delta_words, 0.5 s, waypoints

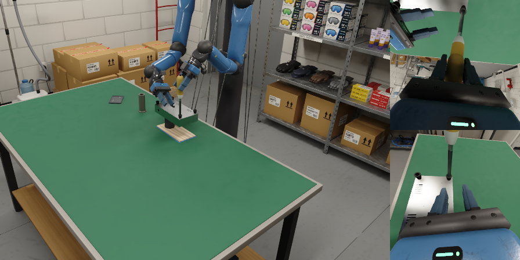R -113 771 1691, 47 48 -73, -72 -26 -64, 36. L -57 650 1626, -54 79 -29, 49 2 -87, 39. Base. Camera 965, 2 48 88, 100 -3 0

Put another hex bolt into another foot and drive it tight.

R left 89 down 3 away 72 tipnear 10 ccw 10 tipleft 35 close 27 L left 2 up 48 away 5 cw 3 close 39 B500500500
